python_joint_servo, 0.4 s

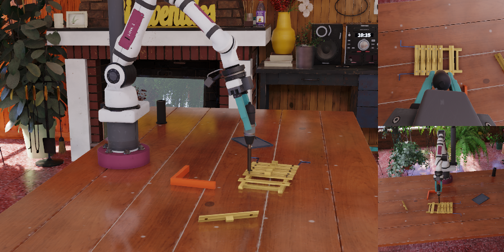R joints 13 20 114 -9 33 -8, 421 -96 163, 31 -7 -95, -22 -98 0, 33. Camera 556 -1611 514, -20 95 -23, 98 20 -1
arm.servo_j([0.220, 0.342, 1.981, -0.158, 0.569, -0.135])
arm.gripper.move(0.033)

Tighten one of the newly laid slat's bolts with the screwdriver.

arm.servo_j([0.221, 0.358, 1.989, -0.151, 0.542, -0.129])
arm.gripper.move(0.000)
